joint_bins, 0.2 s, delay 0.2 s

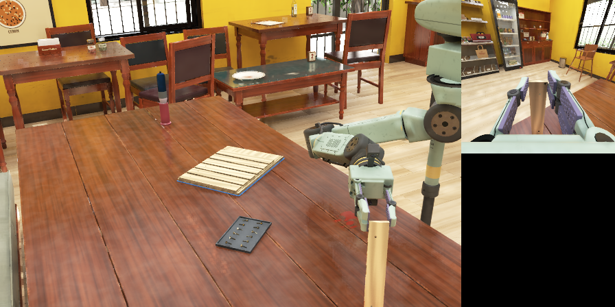R joints 55 71 -83 136 -139 31 39, 681 276 217, 52 85 -10, 85 -52 0, 35. Torso joints 591. Base. Camera 1223 892 690, -35 -85 -39, -92 40 -5

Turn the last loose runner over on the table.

131 172 136 123 186 134 117 54 127 128 128 128
